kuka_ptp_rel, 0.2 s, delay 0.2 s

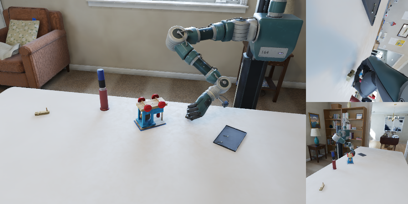R joints 83 70 -123 125 12 -95 51, 412 -404 20, -10 -85 -52, 99 -2 -16, 0, tips 18 40 106, 19 53 108, 7 45 65, -10 42 58, -21 41 53. Torso joints 607. Base. Camera 1393 -425 662, -85 -12 -51, -15 99 1

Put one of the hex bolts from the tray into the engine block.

PTP_REL {A1 -0.19, A2 -0.16, A3 -0.10, A4 -0.09, A5 -0.48, A6 -0.28, A7 0.26}
GRIP(0.1)
